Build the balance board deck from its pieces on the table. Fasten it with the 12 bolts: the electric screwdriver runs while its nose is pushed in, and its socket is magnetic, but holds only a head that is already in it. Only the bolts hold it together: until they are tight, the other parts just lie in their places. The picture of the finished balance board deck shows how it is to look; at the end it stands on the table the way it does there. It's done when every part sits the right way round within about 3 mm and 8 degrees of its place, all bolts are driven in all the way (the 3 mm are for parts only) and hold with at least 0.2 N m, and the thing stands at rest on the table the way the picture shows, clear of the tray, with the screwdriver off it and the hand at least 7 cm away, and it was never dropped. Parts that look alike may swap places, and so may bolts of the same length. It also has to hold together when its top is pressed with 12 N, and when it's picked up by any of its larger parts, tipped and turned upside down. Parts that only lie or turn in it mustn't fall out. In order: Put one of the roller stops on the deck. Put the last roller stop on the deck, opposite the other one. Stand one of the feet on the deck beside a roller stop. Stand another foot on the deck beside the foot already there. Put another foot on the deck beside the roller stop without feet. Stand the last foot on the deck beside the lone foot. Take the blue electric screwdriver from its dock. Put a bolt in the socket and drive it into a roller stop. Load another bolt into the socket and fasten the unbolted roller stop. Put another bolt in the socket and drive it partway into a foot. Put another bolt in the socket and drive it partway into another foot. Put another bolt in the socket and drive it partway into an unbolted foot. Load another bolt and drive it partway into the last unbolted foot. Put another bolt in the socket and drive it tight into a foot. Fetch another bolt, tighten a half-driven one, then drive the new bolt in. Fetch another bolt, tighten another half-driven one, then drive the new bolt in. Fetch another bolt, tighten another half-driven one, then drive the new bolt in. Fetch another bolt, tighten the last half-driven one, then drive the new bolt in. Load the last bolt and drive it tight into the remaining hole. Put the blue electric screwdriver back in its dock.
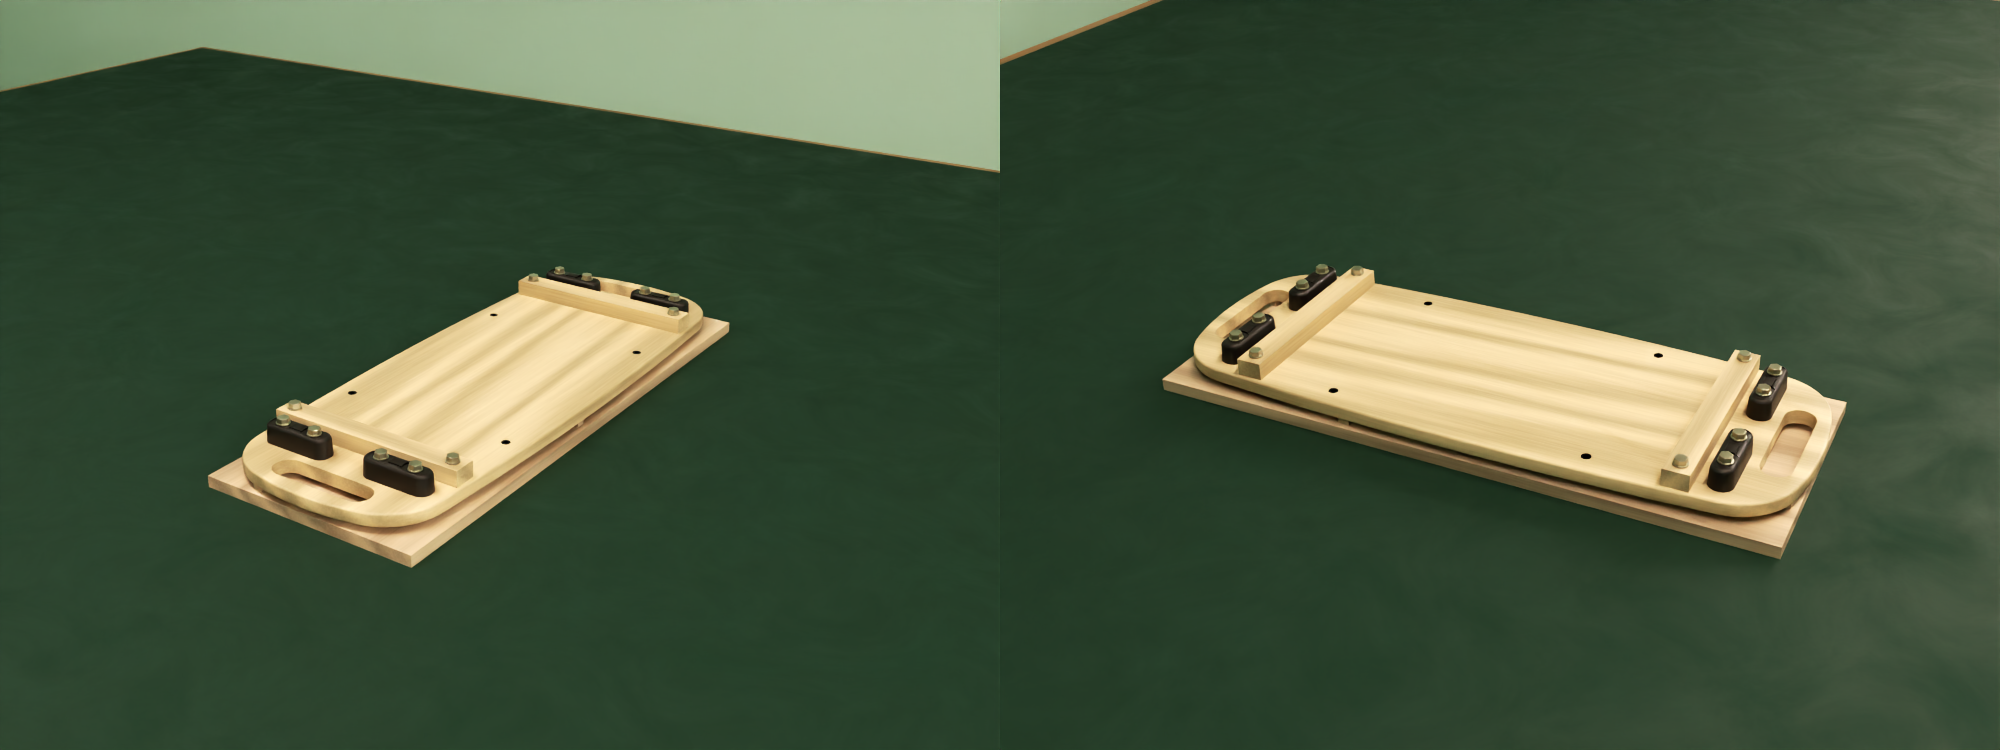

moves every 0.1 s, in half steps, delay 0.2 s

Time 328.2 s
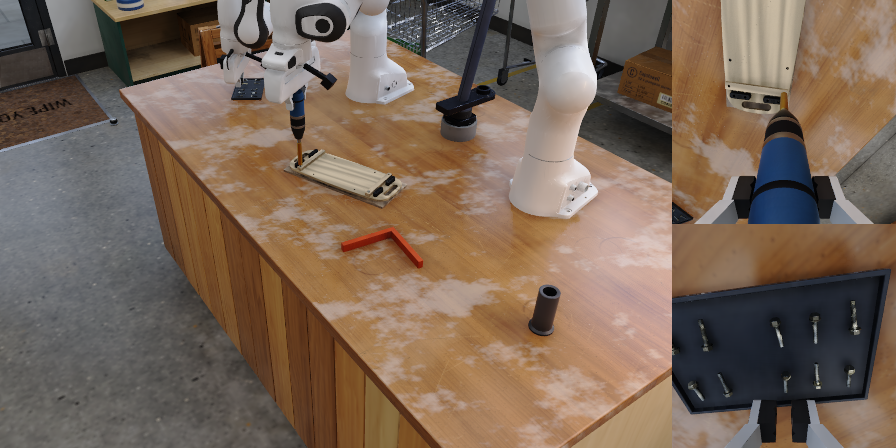C537 R420722729498600501485501401009e477576721 L473678603501600498454499411037e579575579

R497514500 L500506500
R500510500
R500504500501500502500 L500506500
R500504500
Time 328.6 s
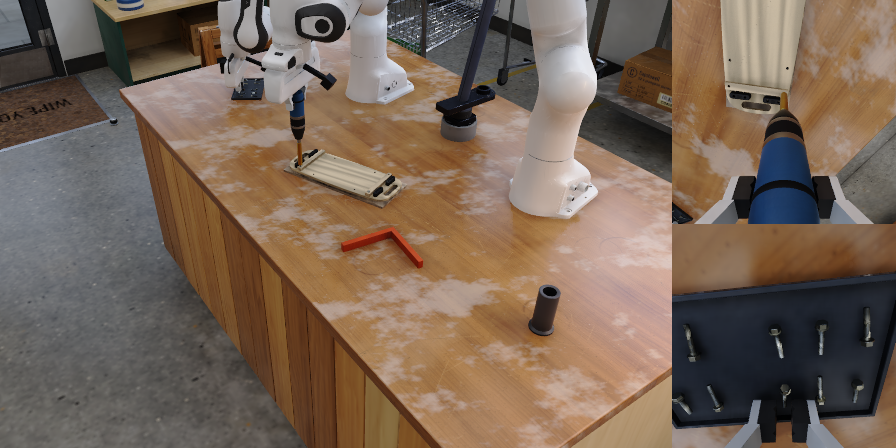C537 R419725728498600500488500401009e474578722 L473678603501600498454499411037e579575579

L500506500
R500502500 L500506500
hold
hold
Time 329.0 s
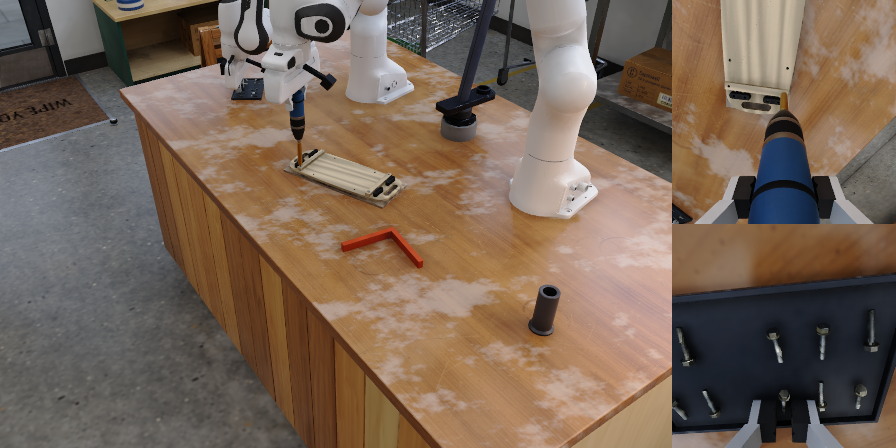C537 R419726728497600501488501401009e473579722 L473678603501600498454499411037e578575579

hold
L500506500
hold
L500506500
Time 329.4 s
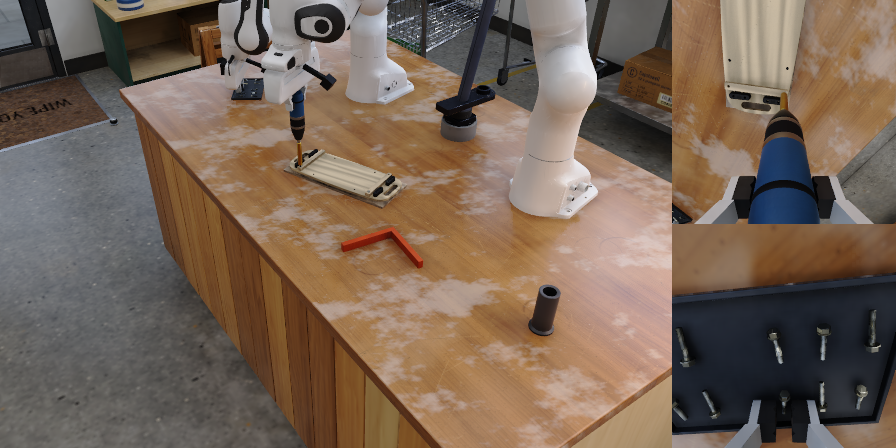C537 R419726728497600501488501401009e473579722 L473678603501600498454499411037e578575579

hold
L500506500
hold
L500506500
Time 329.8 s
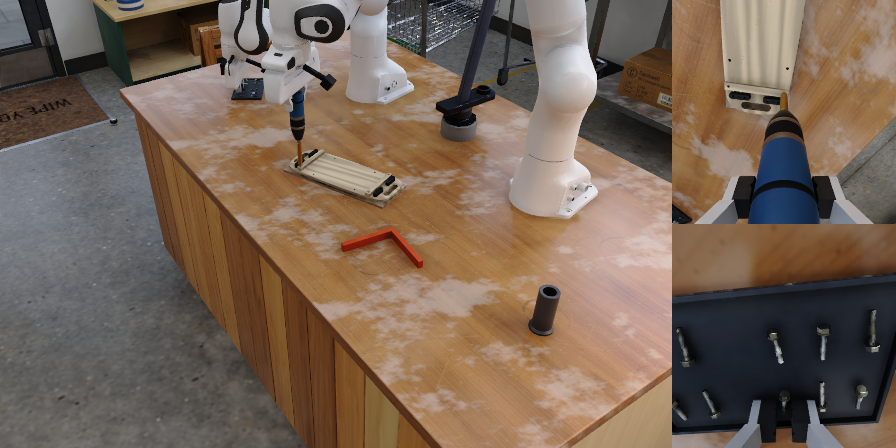C537 R419726728497600501488501401009e473579722 L473678603501600498454499411037e578575579

hold
L500506500
hold
L500506500
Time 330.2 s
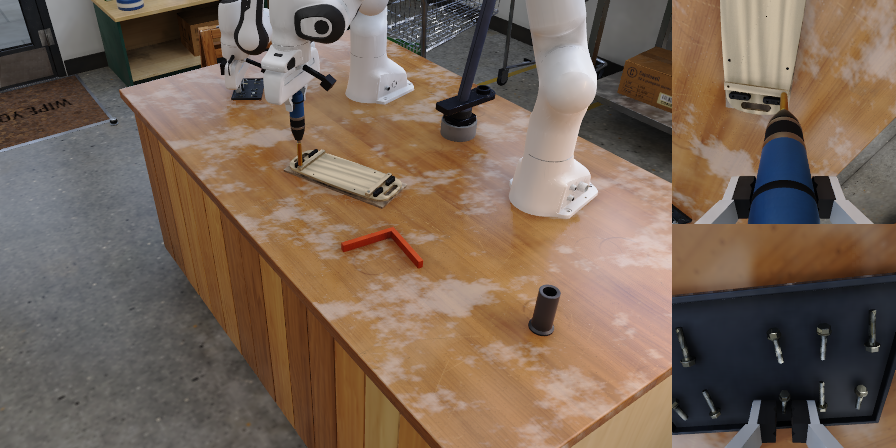C537 R419726728497600501488501401009e473579722 L473678603501600498454499411037e578575579

L500504500
L500500500
L500496500
L500496500
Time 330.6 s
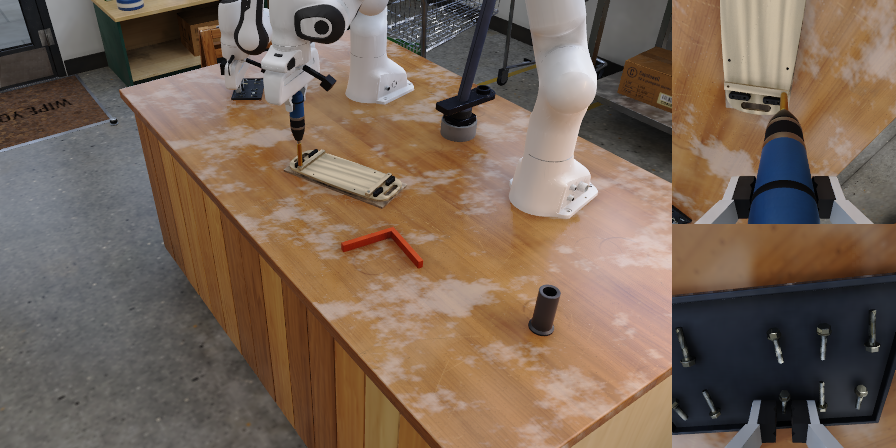C537 R419726728497600501488501401009e473579722 L473679603501600498454499411037e578575579

hold
hold
hold
hold
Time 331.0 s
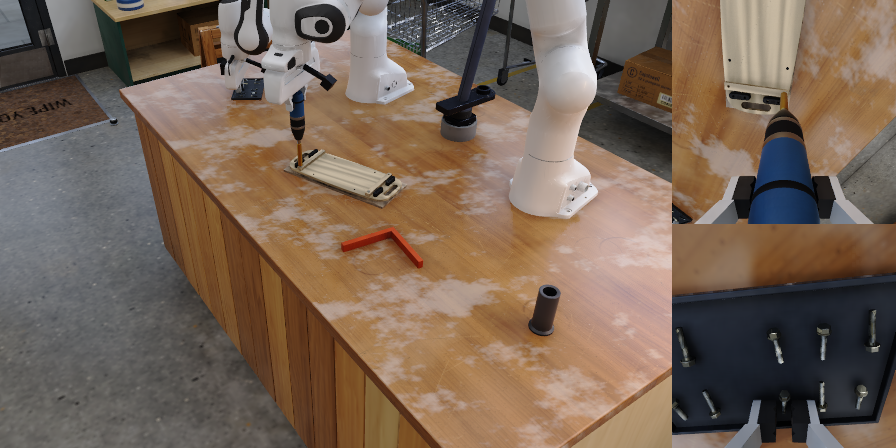C537 R419726728497600501488501401009e473579722 L473678603501600498454499411037e578575579

hold
hold
hold
hold
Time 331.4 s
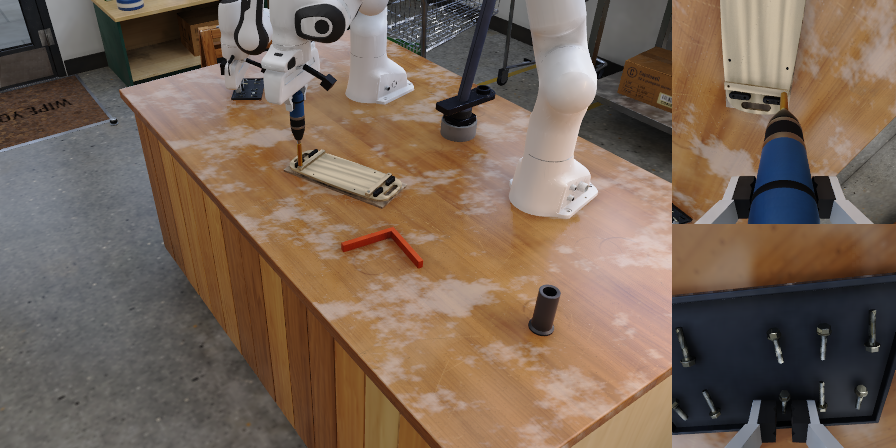C537 R419726728497600501488501401009e473579722 L473678603501600498454499411037e578575579

hold
hold
hold
hold
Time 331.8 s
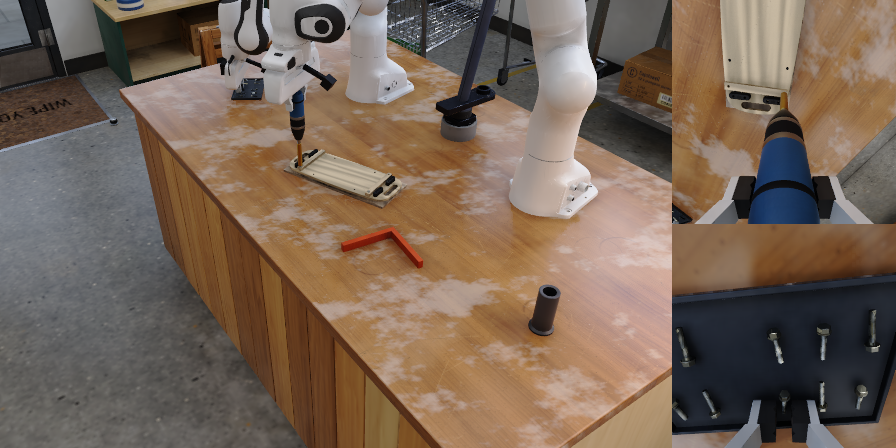C537 R419726728497600501488501401009e473579722 L473678603501600498454499411037e578575579

hold
hold
hold
hold
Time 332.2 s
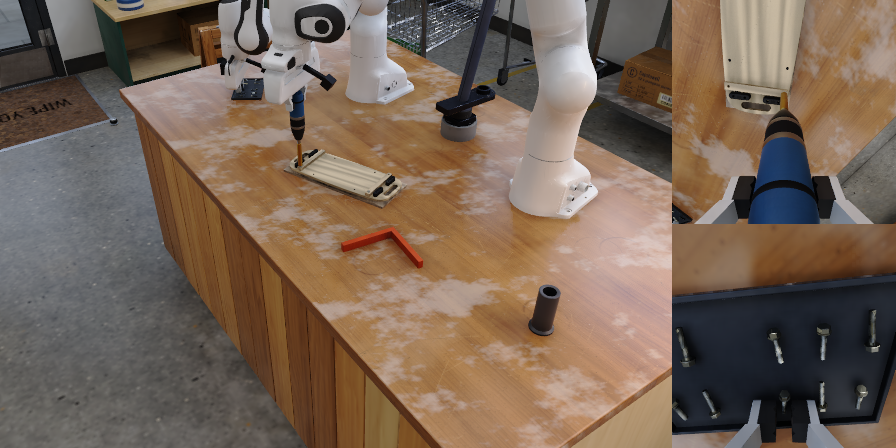C537 R419726728497600501488501401009e473579722 L473678603501600498454499411037e578575579

hold
hold
hold
hold
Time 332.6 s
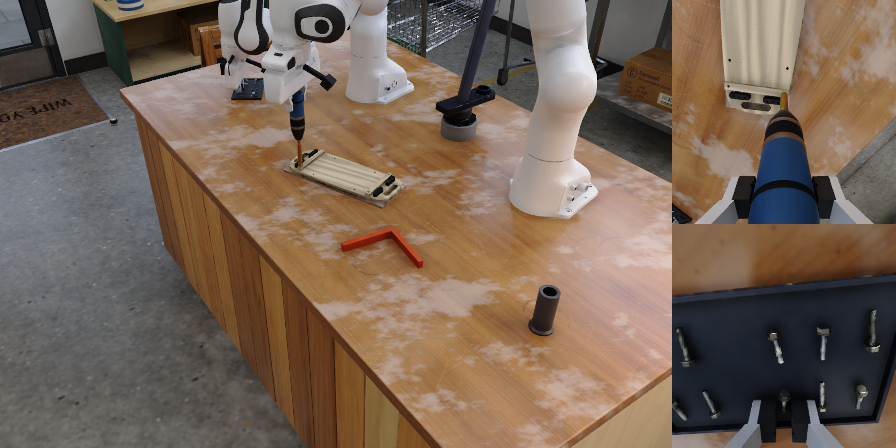C537 R419726728497600501488501401009e473579722 L473678603501600498454499411037e578575579

hold
hold
hold
R500500500500500500497
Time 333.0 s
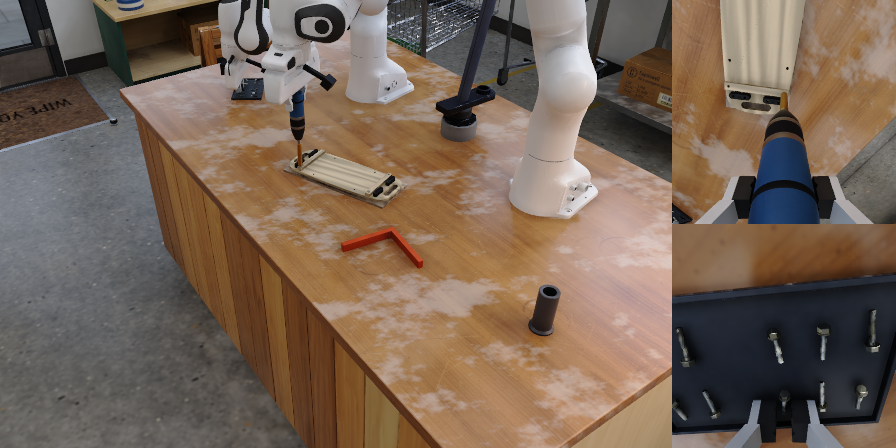C537 R419726728497600501488501401009e473579722 L473678603501600498454499411037e578575579

L500500500
R500500500500500500490 L500502500
L500504500
L500506500
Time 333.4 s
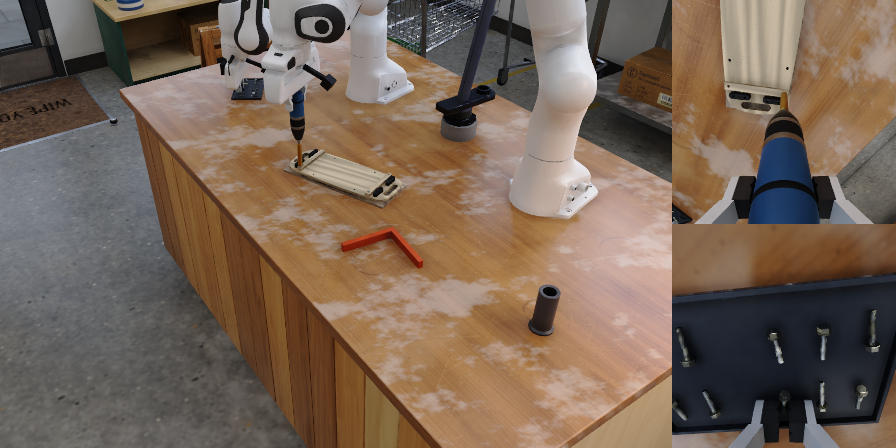C537 R419726728497600501488501401003e473579722 L473678603501600498454499411037e578575579

L500508500
hold
L502506499
L502508499
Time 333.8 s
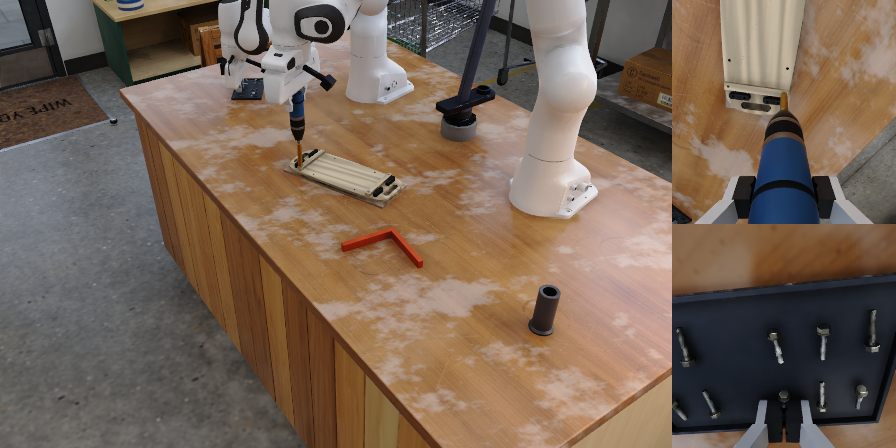C537 R419726728497600501488501401002e473579722 L473678603501600498454499411037e578575579

hold
hold
L501506502
hold
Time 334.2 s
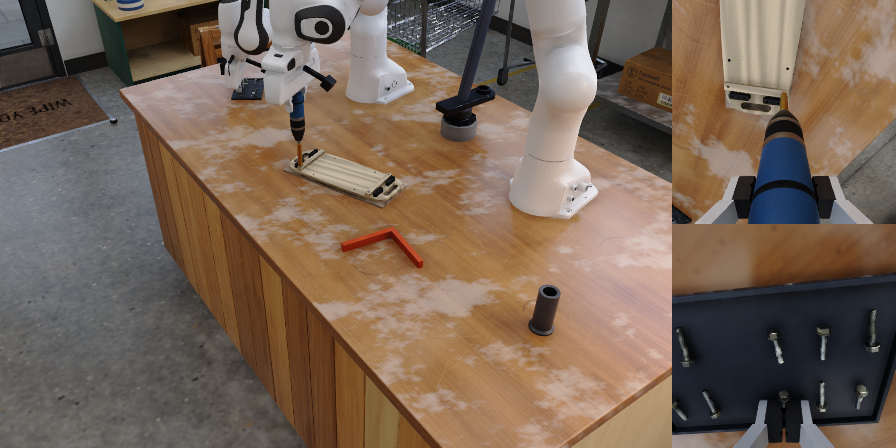C537 R419726728497600501488501401002e473579722 L473679603501600498454499411037e578575579

hold
hold
hold
L500508500
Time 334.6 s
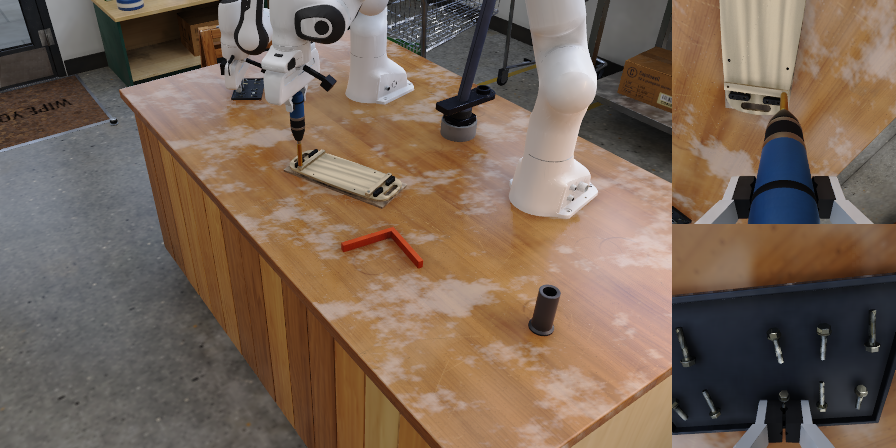C537 R419726728497600501488501401002e473579722 L473679603501600498454498411037e578575579

hold
hold
hold
hold
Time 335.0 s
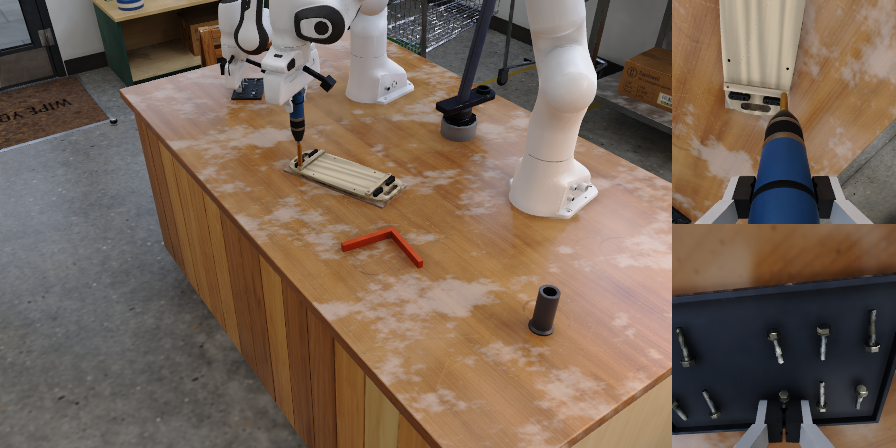C537 R419726728497600501488501401002e473579722 L473679603501600498454499411037e578575579

hold
L502506499
hold
hold
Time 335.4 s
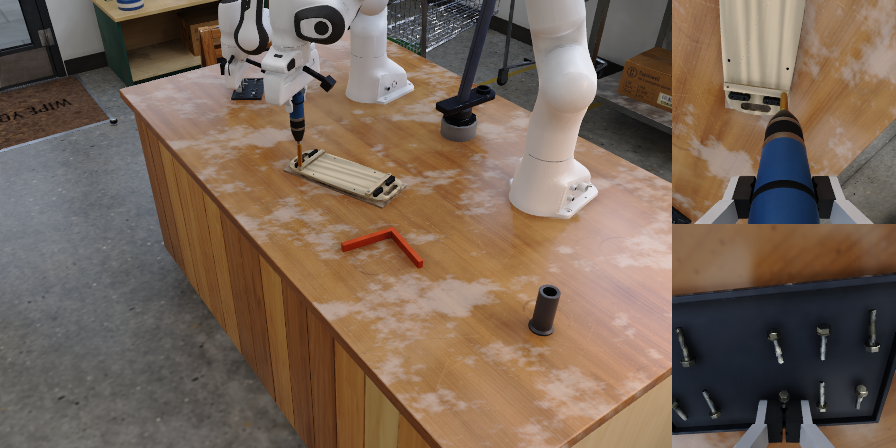C537 R419726728497600501488501401002e473579722 L473679603501600498454499411037e578575579

L500508500
hold
hold
hold
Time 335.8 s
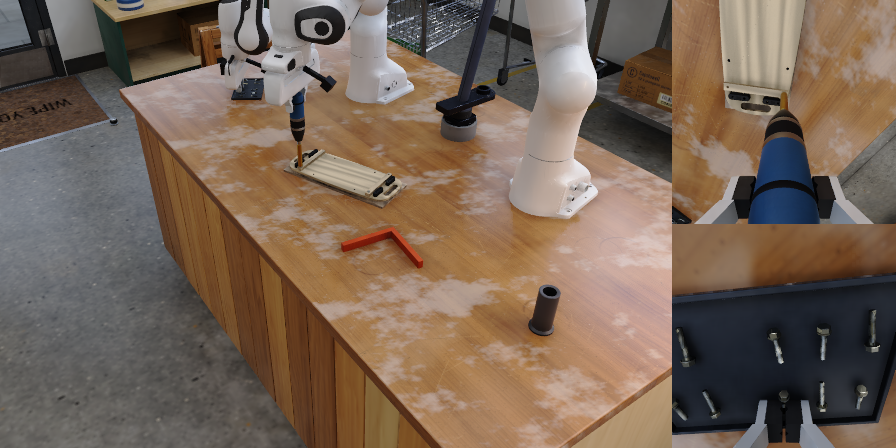C537 R419726728497600501488501401002e473579722 L473679603501600498454499411037e578575579

hold
L502508499
hold
L502506499
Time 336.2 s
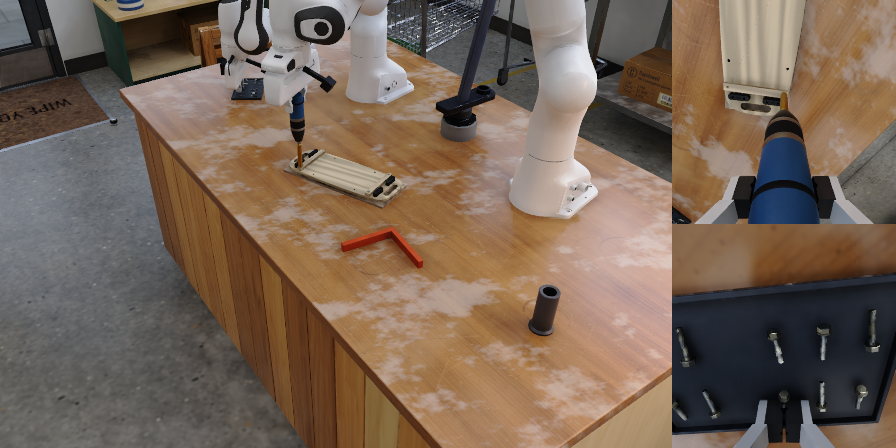C537 R419726728497600501488501401002e473579722 L473679603501600498454499411037e578575579

hold
L502508499
hold
L501508502
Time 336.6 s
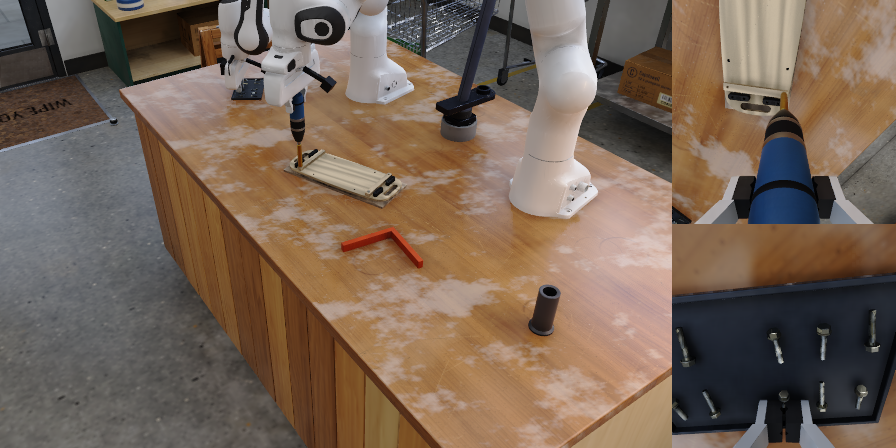C537 R419726728497600501488501401002e473579722 L473679603501600498454499411037e578575579

L501508502
L501510502
hold
hold
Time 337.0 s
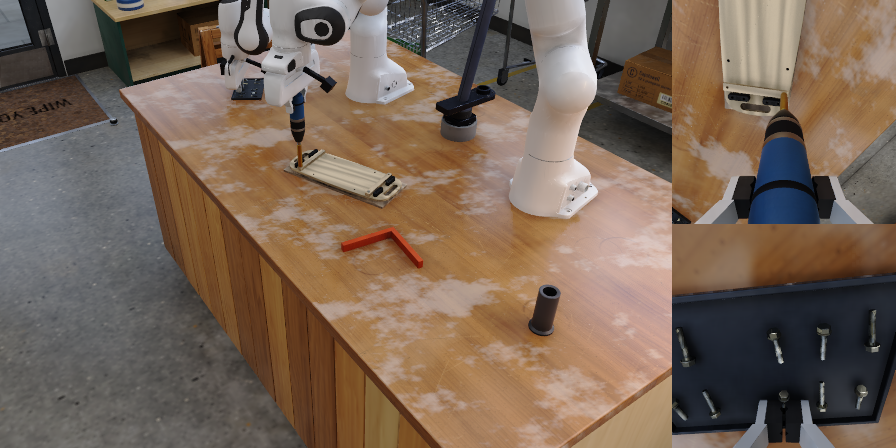C537 R419726728497600501488501401002e473579722 L473680604501600498454498411037e578575579

L500510500
L500508500
hold
hold
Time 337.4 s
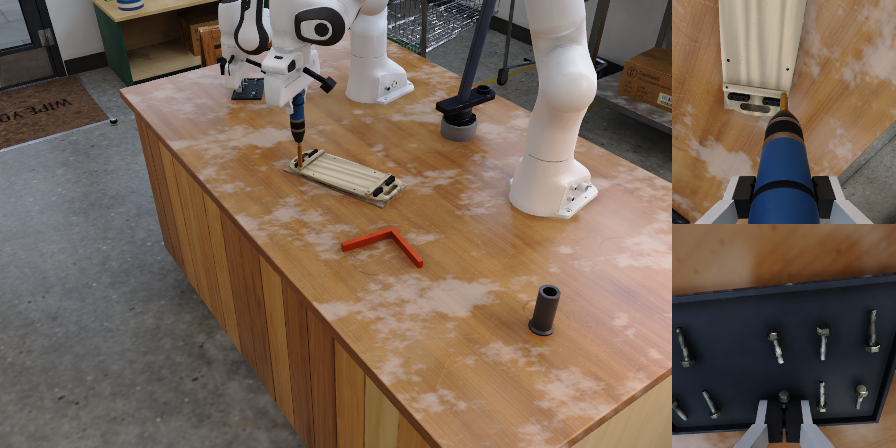C537 R419726728497600501488501401002e473579722 L473680603501600498454498411037e577576579

hold
hold
hold
hold
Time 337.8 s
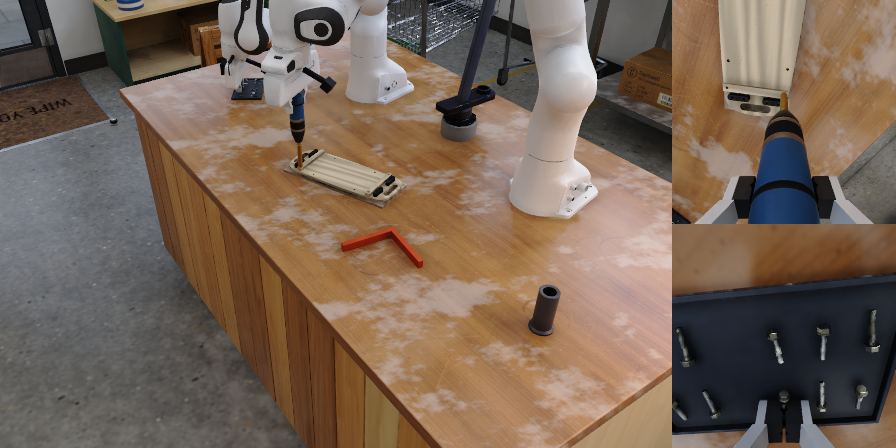C537 R419726728497600501488501401002e473579722 L473680603501600498454499411037e577576579

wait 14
R500496500 L503506500
R500490500 L503504500
R500478497 L500500503497500500500
R501468492500502497500 L496498508495500496500
R504458478499504491500 L492500516489500495500
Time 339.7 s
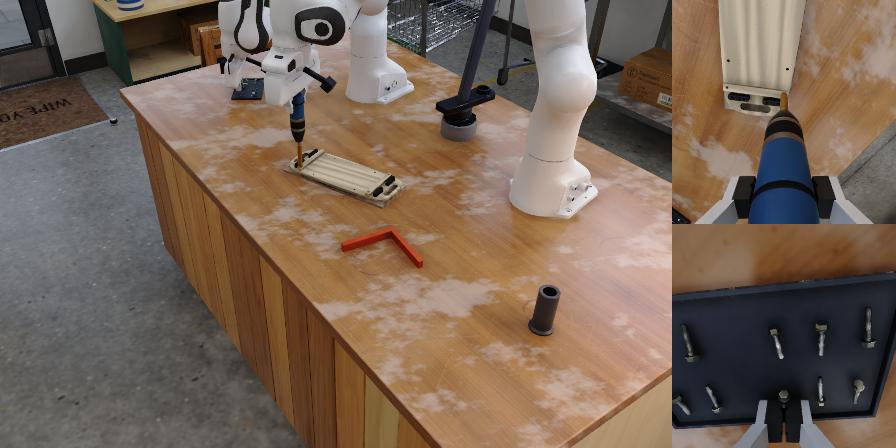C537 R419724728497600501488501401002e474578722 L473680604501600498454498411037e578575579

R509454461498506484500 L487502524484500492500
R514452441497510478500 L483502532479500488500
R519450423495514472500 L480504534479500488500
R520450410493514466500 L478504535480500489500
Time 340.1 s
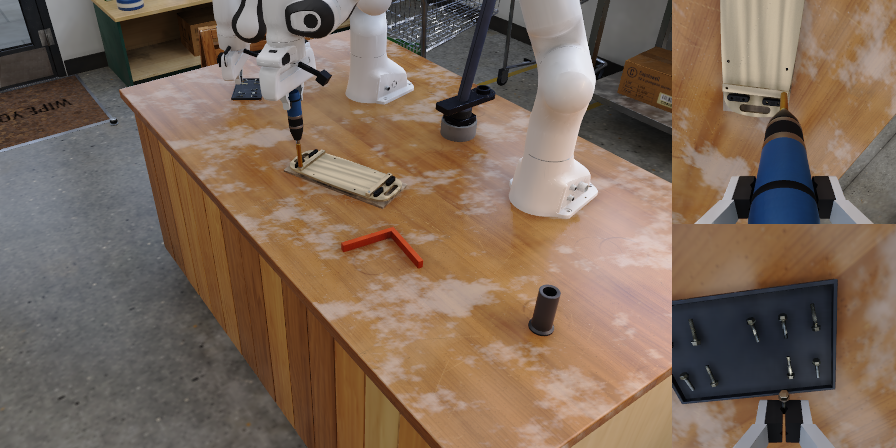C537 R421716722505600500484501401002e482573719 L471679607507599487454492411037e574578582

R519450403492516464500 L478504535480500489500e463544541
R521456399491516463500 L478506535480502489500
R520462397488516462500 L481508536477502489500
R520468397486518463500 L482510530477500489500
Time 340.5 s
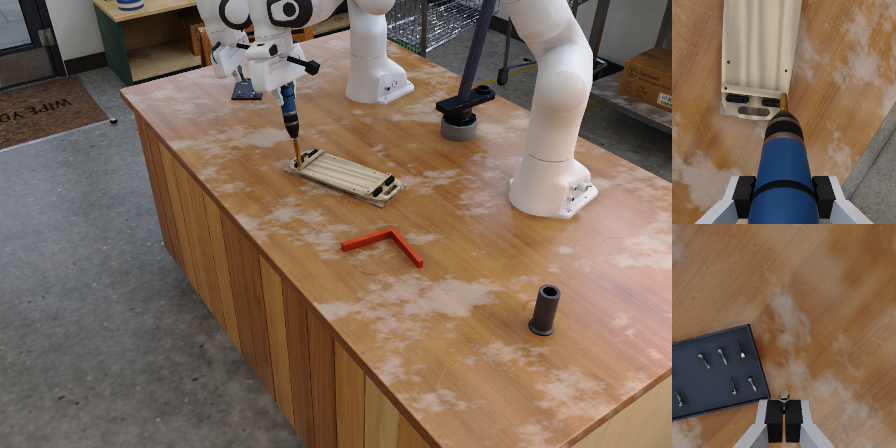C537 R425705703527596493472501404002e490569716 L466681614517594472453482413037e565587589

R522470396483518463500 L485514530479500488500
R524476395483518463500 L486512525480500489500
R522482393483518463500 L489508520483500490500
R521488392481520462500e456526487 L492500513488500494500
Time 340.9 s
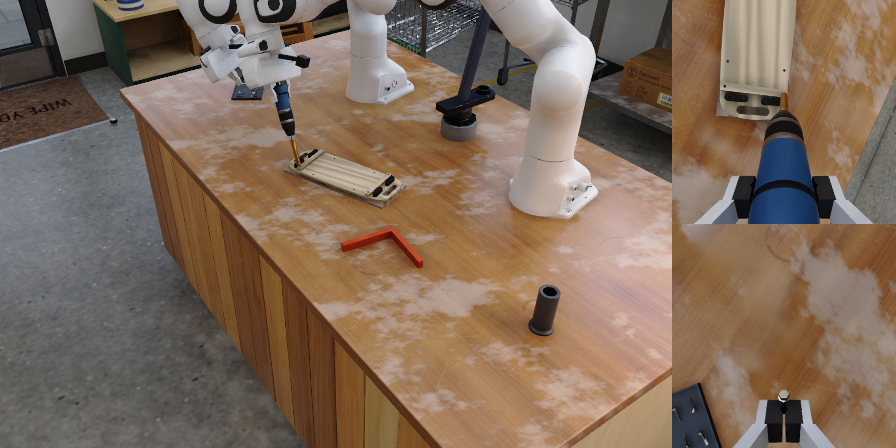C537 R429698681549585480460501408002e488570712 L463683621524587458451473417037e557601598

R517494392477520465500
R517498392476520466500 L498494504496500498500
R518502391476520466500 L500488503
R518506391476520466500 L498478501502498503500
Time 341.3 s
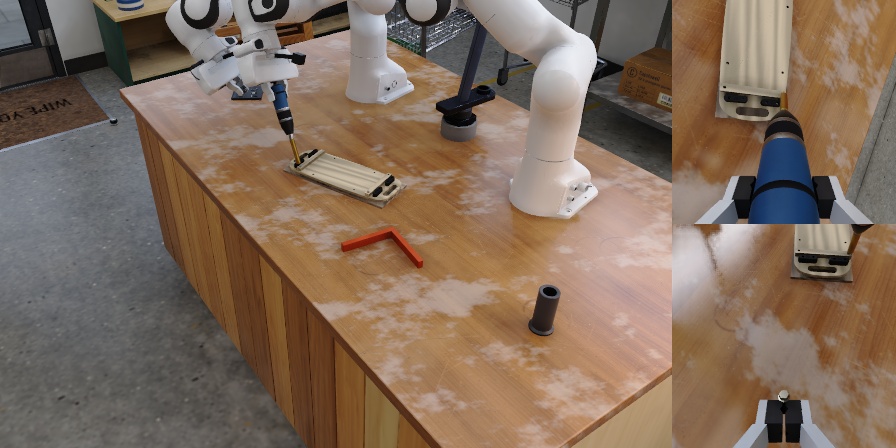C537 R434696658565566462448502414002e480575709 L461684623528583452451469419037e554611602

R518512391474520467500 L491462494509496509500
R520516393474520470500 L481448487516486516500
R519520396475520471500 L476438480521476522500
R518522404477520475500 L467426474526464530500
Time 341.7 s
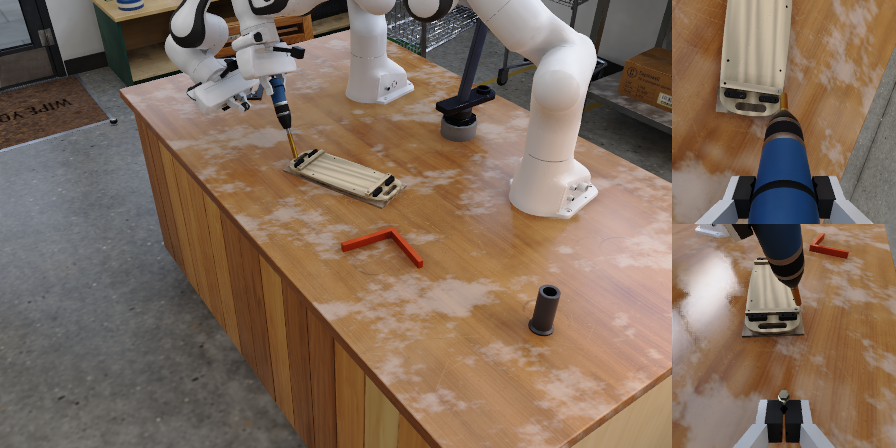C537 R438698636572541444438502422002e470584704 L460678622525586455454470416037e554608601

R519522416479516478500 L463422475529454534500
R519518433484512484500 L461426473525446531500
R519512450490508493500 L464432474521438527500
R514508471495506496500 L468438476515434521500
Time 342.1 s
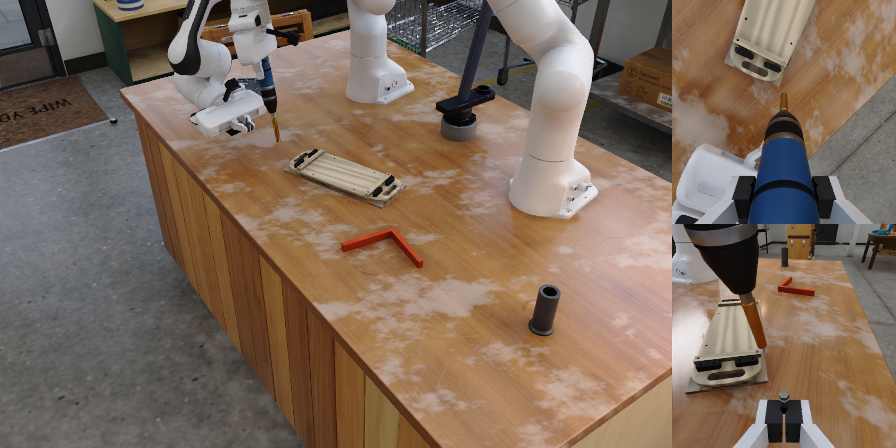C537 R442702616570519431429502429002e461595700 L453664617514597479487481403037e559596593

R510504483 L472446478512436516500
R504504495 L477462485511444512500
L481478484509454509500
R500502500 L487494489503470505500
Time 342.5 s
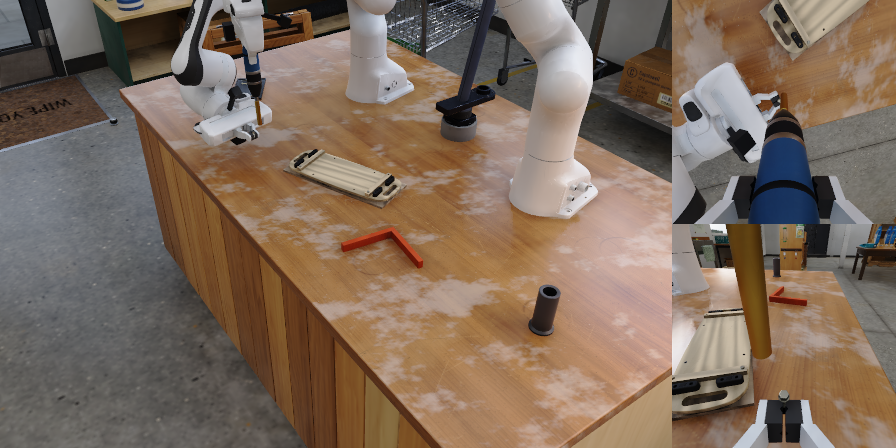C537 R445703611568514428427502431002e459598697 L447652612505600494536493407037e562591588

L494506495502484503500
L498512497501492502500
L499510498
L500504500
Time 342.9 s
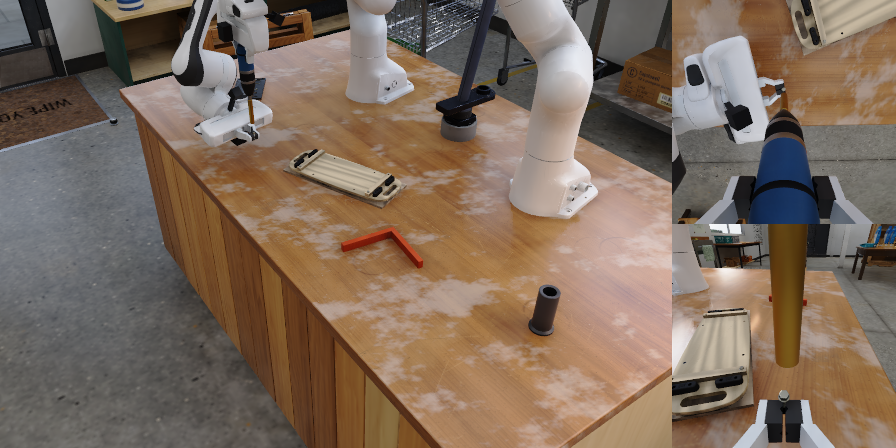C537 R445703611568514428427502431002e459598697 L444652610502600499554498416037e562590587

hold
hold
hold
hold
hold
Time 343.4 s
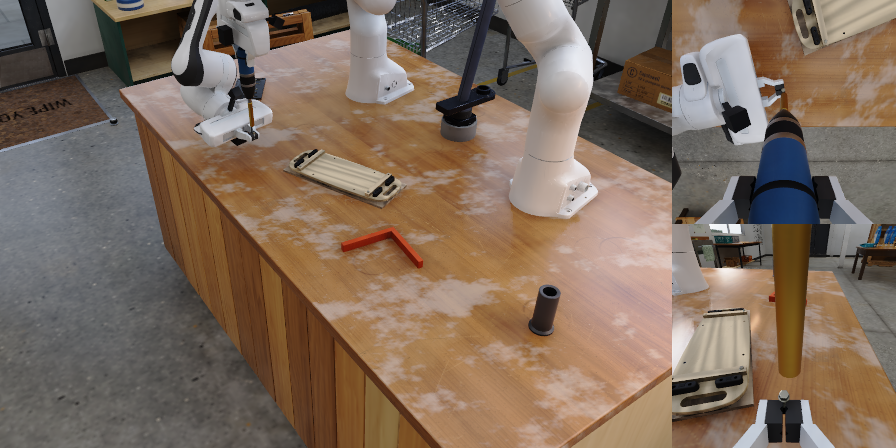C537 R445703611568514428427502431002e459598697 L444653610502600498555498416037e562590587

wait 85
L500500500
L501504502
L502510503
L501516504
L500516503
L501512502
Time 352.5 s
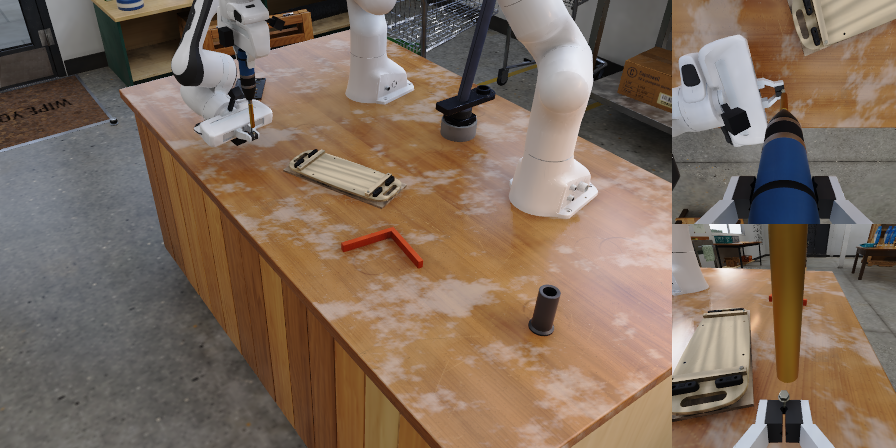C537 R445703611568514428427502431002e459598697 L445654610502600499555498416037e562590587

R500498500 L500506500
L500506500500502500500
L500504500500516500500
L502502499500536500500
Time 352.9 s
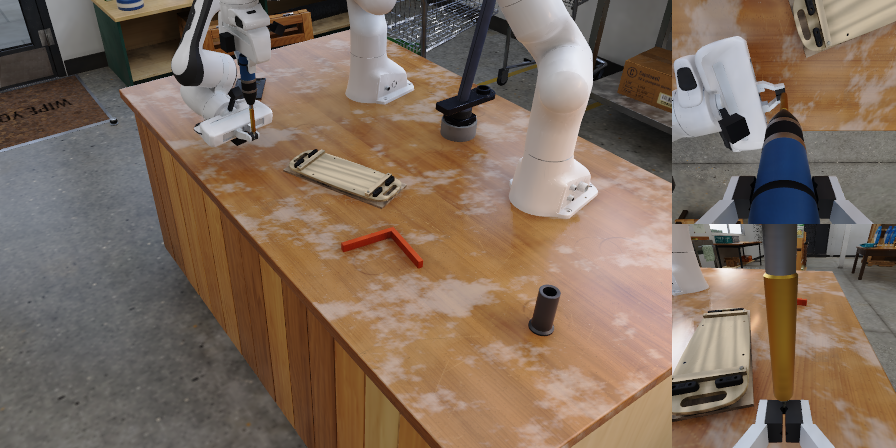C537 R445703611568514428427502431002e459598697 L445657611502600499555498416037e562590587

L502502499500552500500
L500502500500564500500
L500502500500570500500
L500502500500572500500
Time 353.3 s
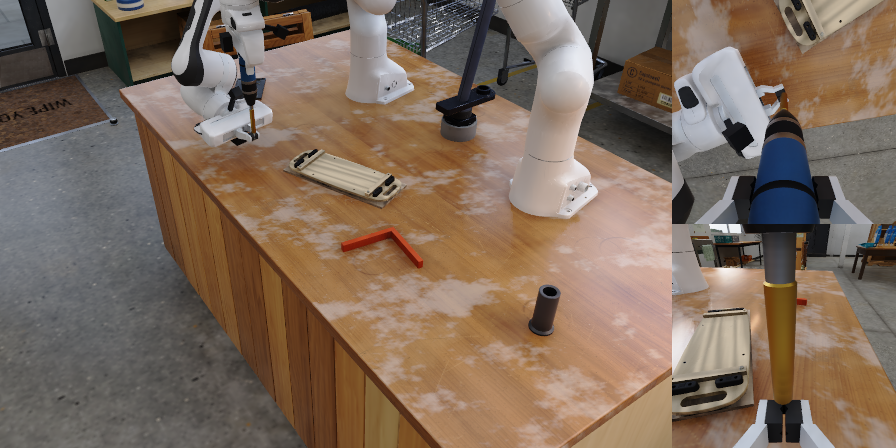C537 R445703611568515428427502431002e459598697 L445658611502600498533498406037e562590586

L500502500498572501500
L500502500500572500500
L500502500500562500500
L500502500500548500500
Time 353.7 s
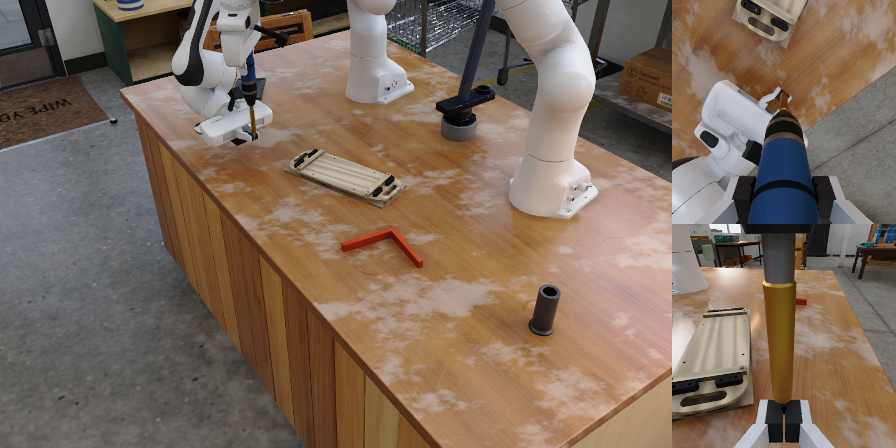C537 R445704611568515428427502432001e459598697 L444658611501600497478498402037e561590584

L500502500500530500500
L500502500500512500500
hold
hold
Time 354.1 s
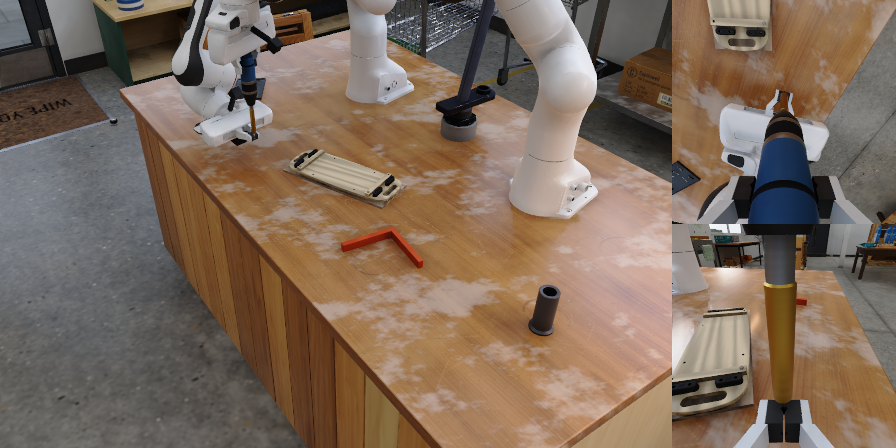C537 R445703611568515428427502432001e459598697 L444658612501600497444498417037e561591583

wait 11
L500500500
hold
hold
hold
hold
hold
hold
hold
L500498500
L500494500
L500492500
L500492500
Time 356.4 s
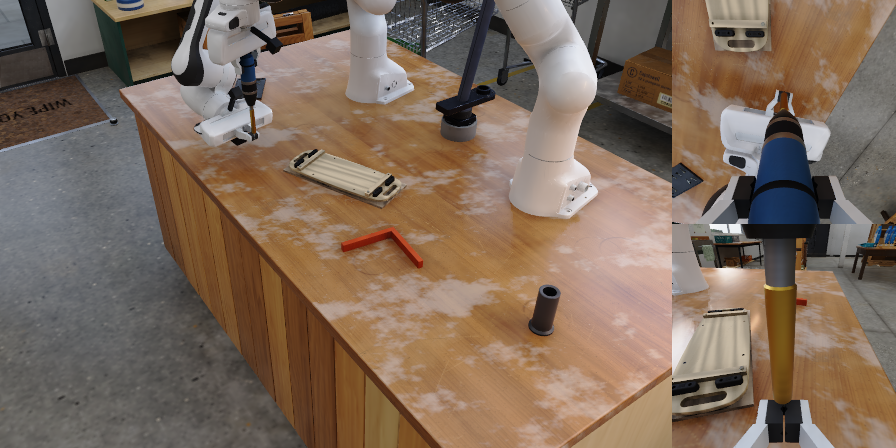C537 R445703610568515428427502431001e459598697 L444658611501600497443498418037e561591583

L500496500
L500500500
L500502500500494500500
L499502498500486500500
